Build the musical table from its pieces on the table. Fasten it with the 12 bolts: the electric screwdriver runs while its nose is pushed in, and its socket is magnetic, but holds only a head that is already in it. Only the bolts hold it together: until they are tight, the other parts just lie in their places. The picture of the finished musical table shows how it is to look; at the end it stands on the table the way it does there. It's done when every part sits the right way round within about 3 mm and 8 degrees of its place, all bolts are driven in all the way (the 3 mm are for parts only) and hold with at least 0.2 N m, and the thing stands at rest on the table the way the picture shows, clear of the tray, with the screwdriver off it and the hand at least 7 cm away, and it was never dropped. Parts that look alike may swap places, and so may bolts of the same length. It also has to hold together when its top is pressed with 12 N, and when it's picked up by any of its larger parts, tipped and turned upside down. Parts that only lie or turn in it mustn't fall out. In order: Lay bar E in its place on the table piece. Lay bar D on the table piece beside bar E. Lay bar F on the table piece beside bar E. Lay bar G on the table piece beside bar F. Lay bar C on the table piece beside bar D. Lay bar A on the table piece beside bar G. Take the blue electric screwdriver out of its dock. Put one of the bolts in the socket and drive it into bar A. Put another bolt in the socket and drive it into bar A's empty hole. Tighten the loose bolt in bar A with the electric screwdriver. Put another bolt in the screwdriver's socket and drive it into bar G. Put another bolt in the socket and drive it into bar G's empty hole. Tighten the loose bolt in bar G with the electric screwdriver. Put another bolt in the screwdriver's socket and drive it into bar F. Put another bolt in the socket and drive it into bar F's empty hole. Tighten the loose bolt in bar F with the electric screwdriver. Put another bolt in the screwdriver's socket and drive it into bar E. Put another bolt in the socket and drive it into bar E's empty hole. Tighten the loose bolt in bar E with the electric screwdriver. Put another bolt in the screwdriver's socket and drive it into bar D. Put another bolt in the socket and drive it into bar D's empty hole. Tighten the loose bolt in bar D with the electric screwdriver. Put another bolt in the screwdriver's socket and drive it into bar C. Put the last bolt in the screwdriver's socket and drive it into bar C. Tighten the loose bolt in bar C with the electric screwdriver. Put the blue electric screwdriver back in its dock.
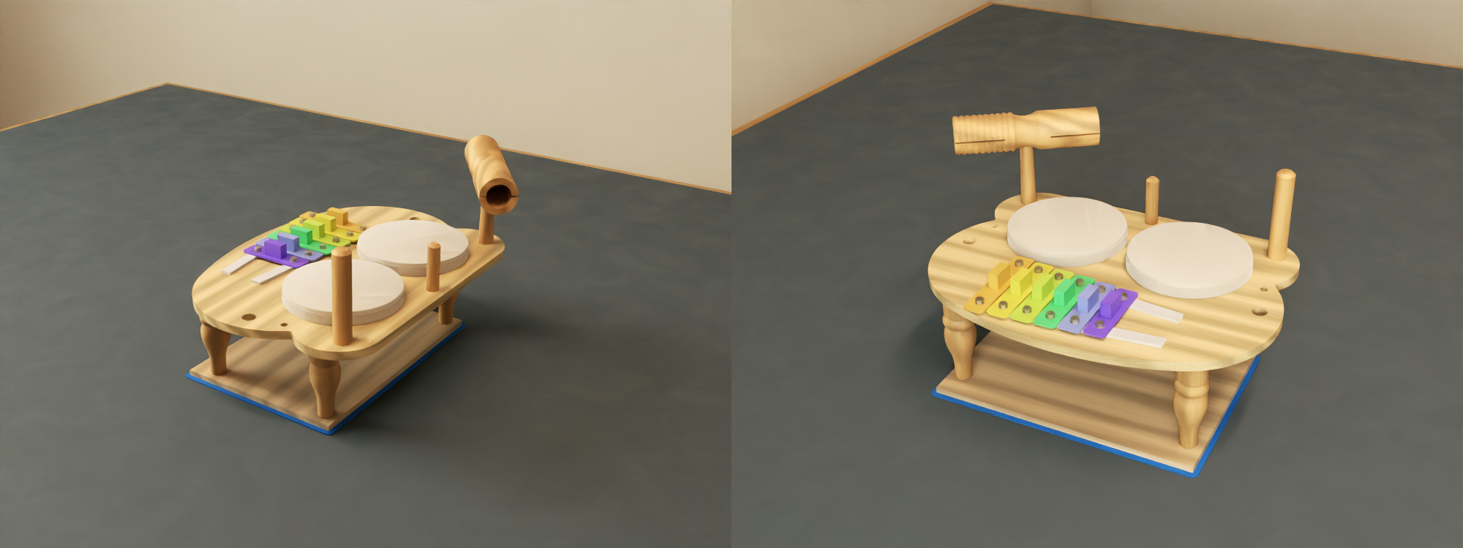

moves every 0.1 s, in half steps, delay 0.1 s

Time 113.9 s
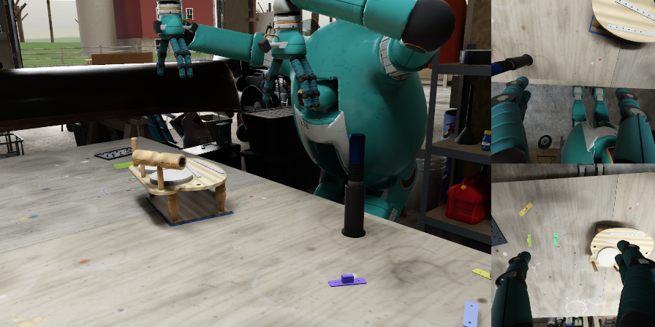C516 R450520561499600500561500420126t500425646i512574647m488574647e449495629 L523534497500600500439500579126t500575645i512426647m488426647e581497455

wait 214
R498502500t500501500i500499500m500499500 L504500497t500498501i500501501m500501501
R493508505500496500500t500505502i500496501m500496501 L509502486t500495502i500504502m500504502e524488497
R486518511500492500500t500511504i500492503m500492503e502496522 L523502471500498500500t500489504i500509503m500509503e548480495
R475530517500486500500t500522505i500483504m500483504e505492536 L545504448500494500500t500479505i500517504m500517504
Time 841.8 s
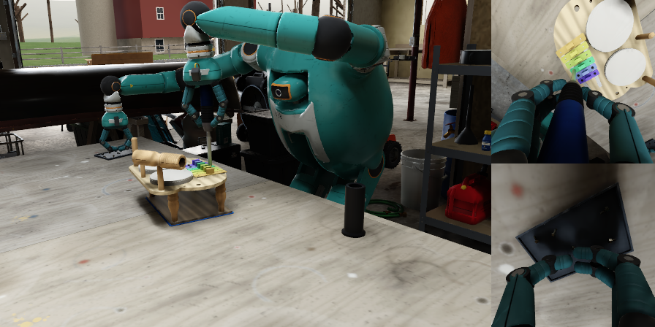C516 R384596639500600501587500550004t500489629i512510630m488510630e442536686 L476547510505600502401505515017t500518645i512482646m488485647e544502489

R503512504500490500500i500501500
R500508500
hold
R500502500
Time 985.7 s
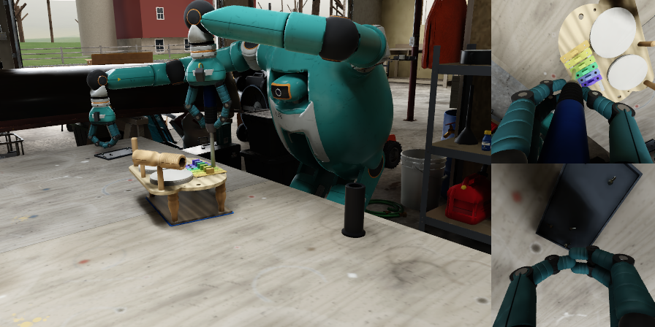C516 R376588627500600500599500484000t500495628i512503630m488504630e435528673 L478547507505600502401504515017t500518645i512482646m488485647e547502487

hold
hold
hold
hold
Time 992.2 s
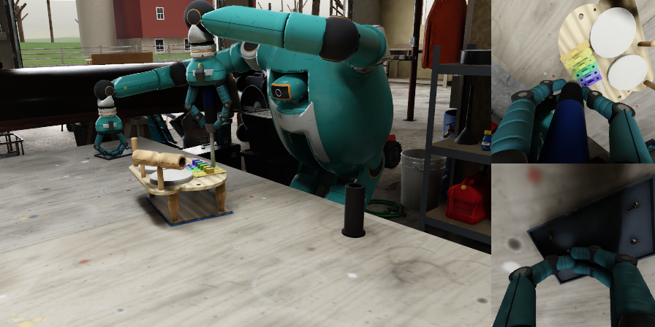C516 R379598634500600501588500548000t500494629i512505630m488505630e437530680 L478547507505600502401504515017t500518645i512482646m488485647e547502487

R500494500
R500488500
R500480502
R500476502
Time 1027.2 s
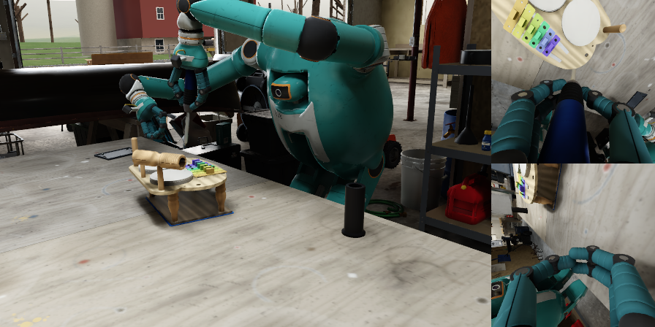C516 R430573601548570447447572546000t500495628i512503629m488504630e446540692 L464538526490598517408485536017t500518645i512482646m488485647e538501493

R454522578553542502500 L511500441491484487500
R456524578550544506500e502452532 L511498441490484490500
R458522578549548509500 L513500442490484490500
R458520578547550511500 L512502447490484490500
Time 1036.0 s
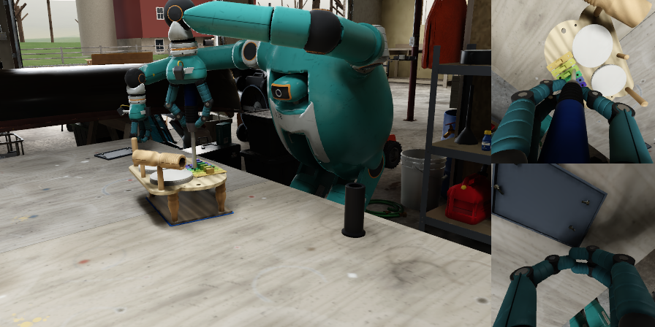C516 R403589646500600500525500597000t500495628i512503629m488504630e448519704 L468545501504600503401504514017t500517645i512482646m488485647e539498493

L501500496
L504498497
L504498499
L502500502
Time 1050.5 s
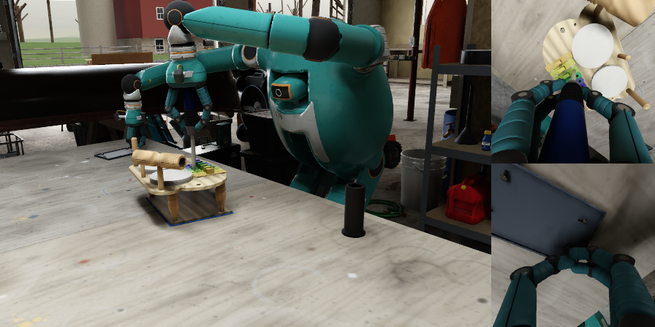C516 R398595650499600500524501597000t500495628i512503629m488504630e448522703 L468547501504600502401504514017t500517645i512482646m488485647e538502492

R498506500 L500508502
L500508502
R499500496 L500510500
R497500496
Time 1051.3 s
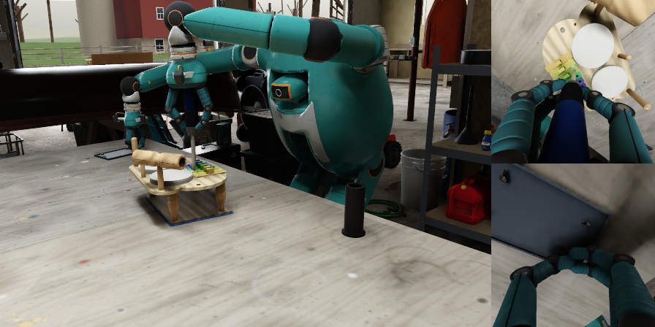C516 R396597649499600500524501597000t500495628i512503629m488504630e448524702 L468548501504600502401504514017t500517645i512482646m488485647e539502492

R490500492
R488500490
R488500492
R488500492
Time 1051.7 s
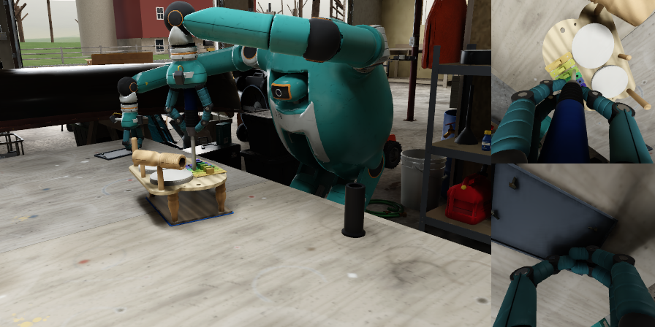C516 R394597647499600500524501597000t500495628i512503629m488504630e446526700 L468548501504600502401504514017t500517645i512482646m488485647e539502492

R488500492
R491498494
R493494495
R498490498
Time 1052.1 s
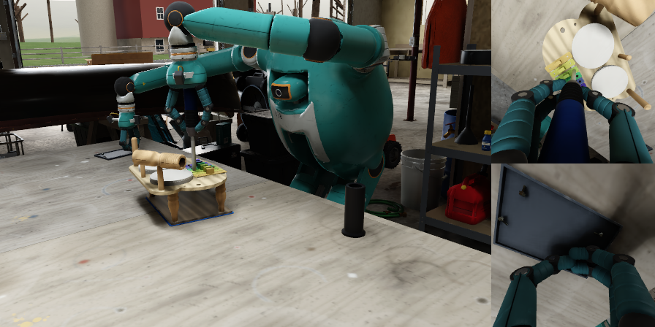C516 R392596646499600500524501597000t500495628i512503629m488504630e445527698 L468548501504600502401504514017t500518645i512482646m488485647e539502492

R502486500 L498510500
R508482498
R515478495 L500510498
R521478494
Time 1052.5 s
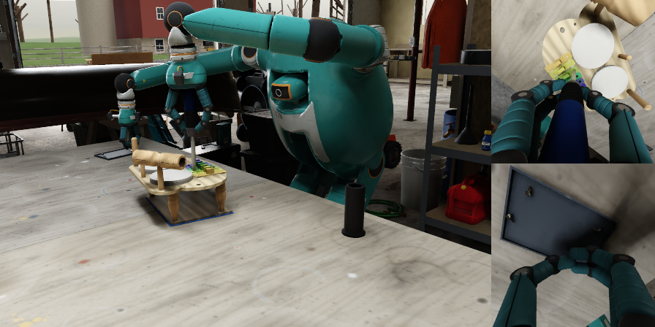C516 R394592645499600500524501597000t500495628i512503629m488504630e446524699 L468548501504600502401504514017t500517645i512482646m488485647e538503492

R523480491
R520484490 L500510500
R513486491
R507492495
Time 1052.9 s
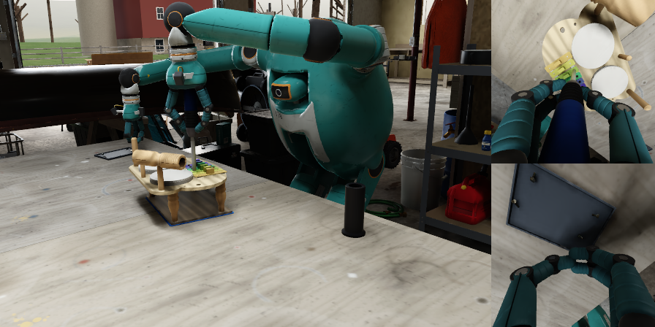C516 R398588643499600500524501597000t500495628i512503629m488504630e446521701 L468548501504600502401504514017t500518645i512482646m488485647e538503492

hold
L500508502
hold
L500506500
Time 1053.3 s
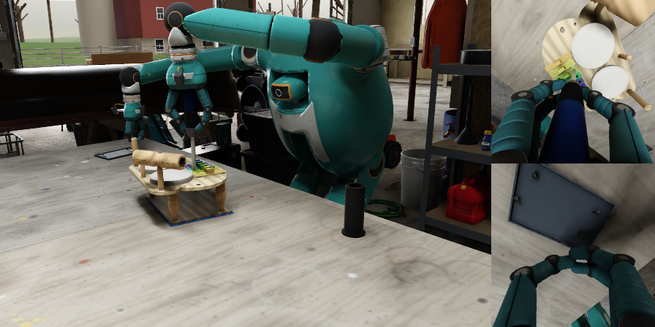C516 R399588643499600500524501597000t500495628i512503629m488504630e446521701 L468548501504600502401504514017t500518645i512482646m488485647e539503492

L500502500
L500498500
L500498500
L500498500
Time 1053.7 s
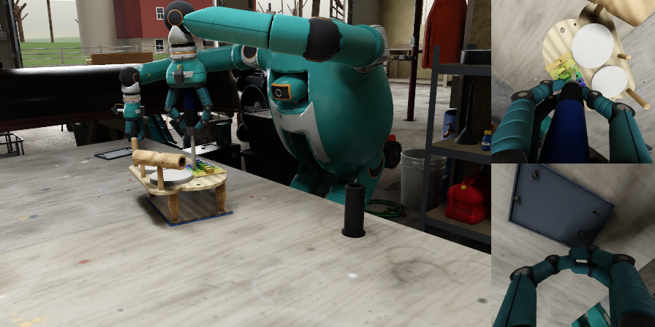C516 R399588643499600500524501597000t500495628i512503629m488504630e446521701 L468547501504600502401504514017t500518645i512482646m488485647e539502492

hold
hold
hold
hold
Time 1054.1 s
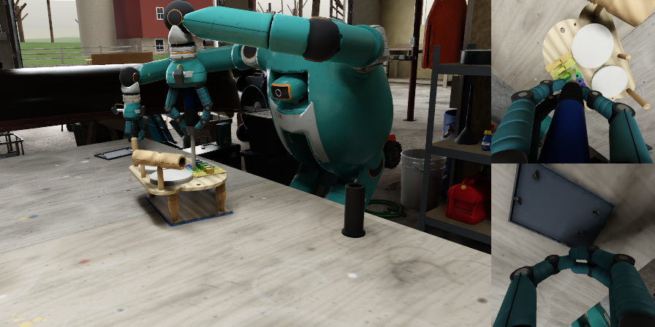C516 R398588643499600500524501597000t500495628i512503629m488504630e446521701 L468547501504600502401504514017t500518645i512482646m488485647e539502492

hold
hold
hold
hold
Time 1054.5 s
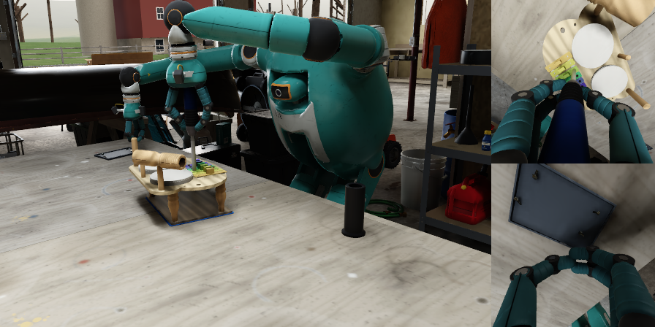C516 R398588643499600500524501597000t500495628i512503629m488504630e446521701 L468547501504600502401504514017t500518645i512482646m488485647e539502492

hold
hold
hold
hold
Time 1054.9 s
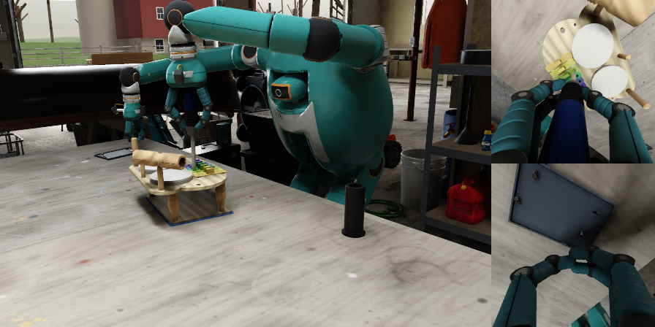C516 R398588643499600500524501597000t500495628i512503629m488504630e446521701 L468547501504600503401504514017t500518645i512482646m488485647e539502492

hold
hold
hold
hold
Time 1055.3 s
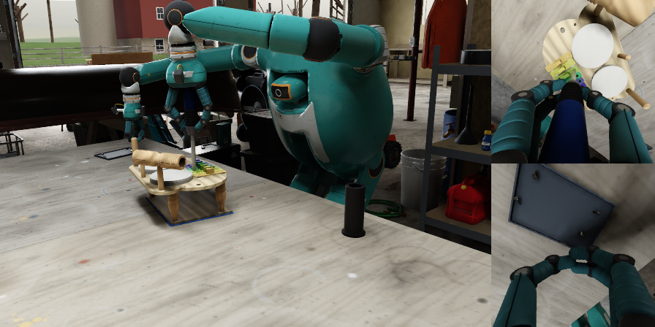C516 R398588643499600500524501597000t500495628i512503629m488504630e446521701 L468547501504600502401504514017t500518645i512482646m488485647e539502492

hold
hold
hold
hold
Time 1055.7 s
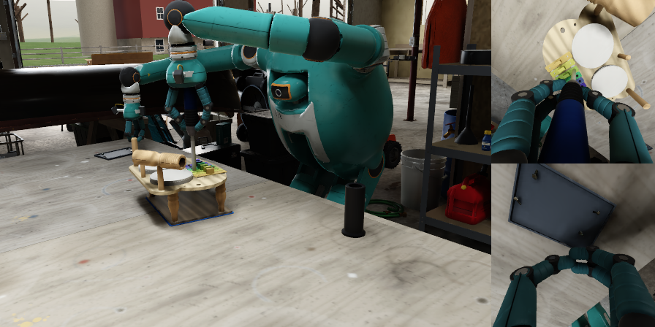C516 R398588643499600500524501597000t500495628i512503629m488504630e446521701 L468547501504600502401504514017t500518645i512482646m488485647e539502492

hold
hold
hold
hold
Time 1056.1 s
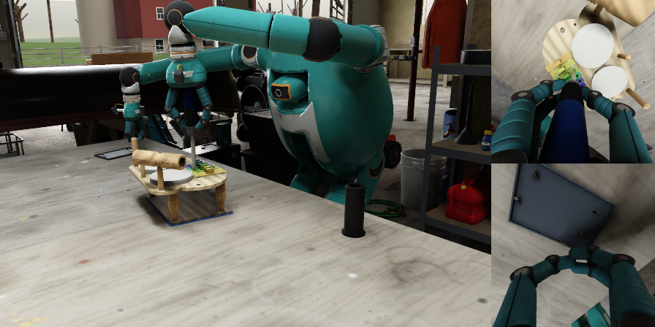C516 R398588643499600500524501597000t500495628i512503629m488504630e446521701 L468547501504600502401504514017t500518645i512482646m488485647e538502492

hold
hold
hold
hold
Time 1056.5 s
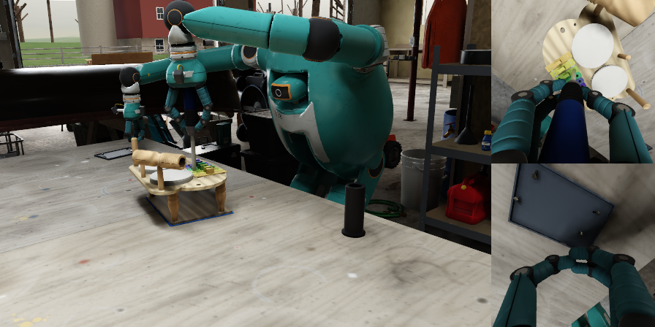C516 R398588643499600500524501597000t500495628i512503629m488504630e446521701 L468547501504600502401504514017t500518645i512482646m488485647e538502492

hold
hold
hold
hold
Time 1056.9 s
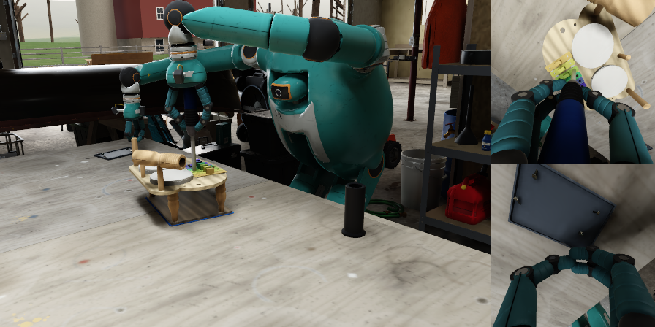C516 R398588643499600500524501597000t500495628i512503629m488504630e446521701 L468547501504600502401504514017t500518645i512482646m488485647e538502492

hold
hold
hold
hold
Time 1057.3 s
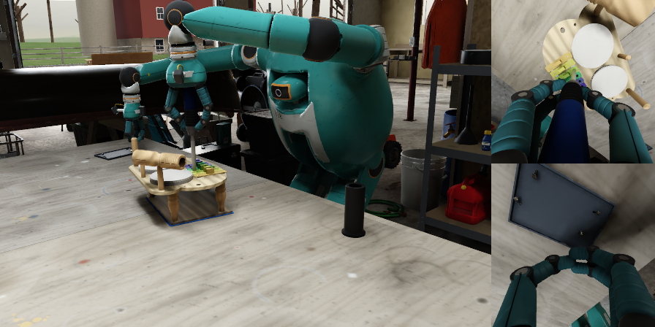C516 R398588643499600500524501597000t500495628i512503629m488504630e446521701 L468547501504600502401504514017t500518645i512482646m488485647e538502492

hold
hold
hold
hold
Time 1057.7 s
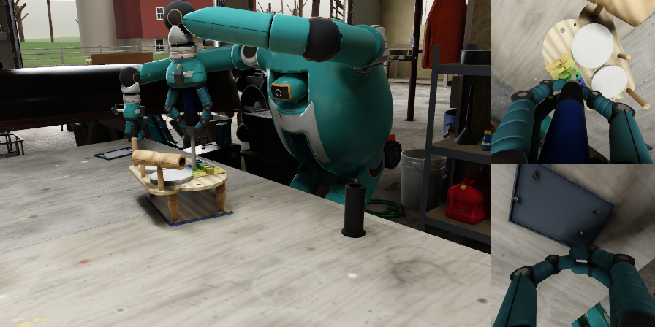C516 R398588643499600500524501597000t500495628i512503629m488504630e446521701 L468547501504600502401504514017t500518645i512482646m488485647e538502492

hold
hold
hold
hold
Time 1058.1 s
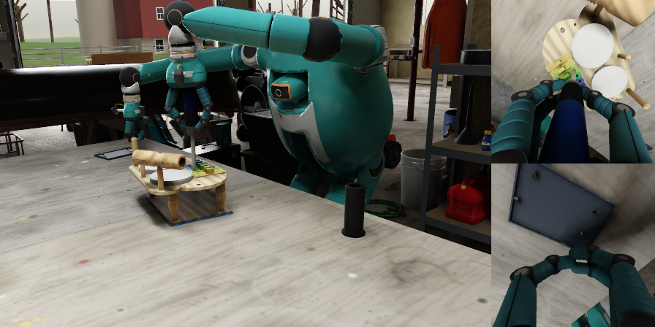C516 R398588643499600500524501597000t500495628i512503629m488504630e446521701 L468547501504600502401504514017t500518645i512482646m488485647e538502492

hold
hold
hold
hold
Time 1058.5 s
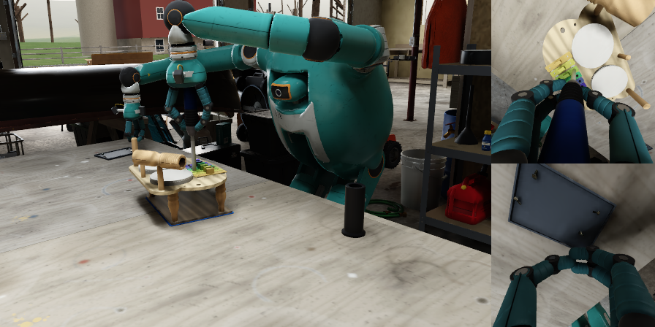C516 R398588643499600500524501597000t500495628i512503629m488504630e446521701 L468547501504600502401504514017t500518645i512482646m488485647e538502492

hold
hold
hold
hold
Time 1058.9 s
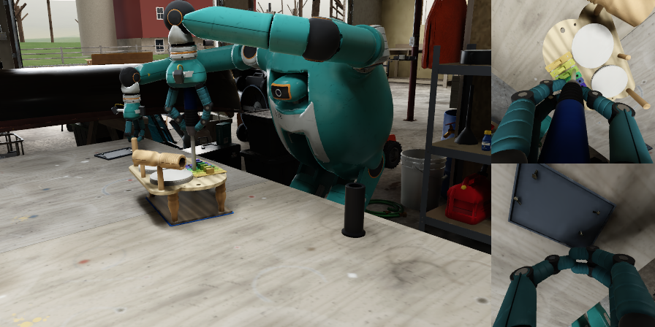C516 R398588643499600500524501597000t500495628i512503629m488504630e446521701 L468547501504600502401504514017t500518645i512482646m488485647e538502492

hold
hold
hold
hold
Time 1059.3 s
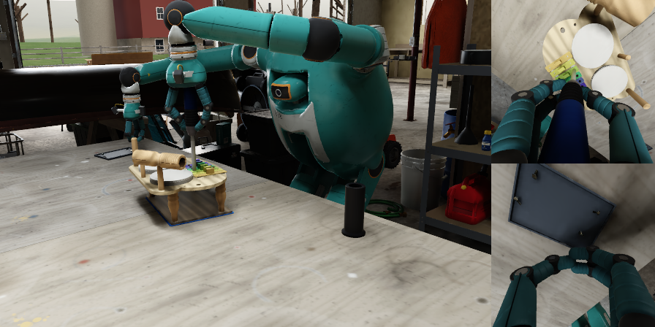C516 R398588643499600500524501597000t500495628i512503629m488504630e446521701 L468547501504600502401504514017t500518645i512482646m488485647e538502492

hold
hold
hold
hold
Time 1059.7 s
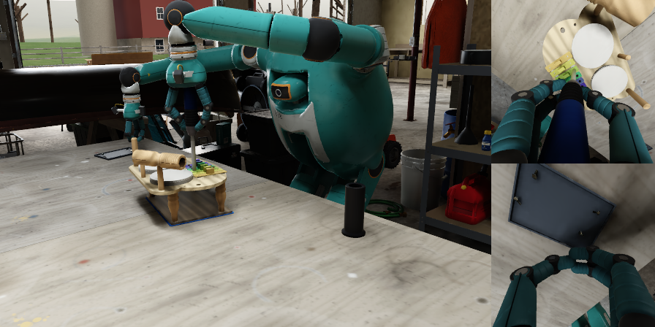C516 R398588643499600500524501597000t500495628i512503629m488504630e446521701 L468547501504600502401504514017t500518645i512482646m488485647e538502492

hold
hold
hold
hold
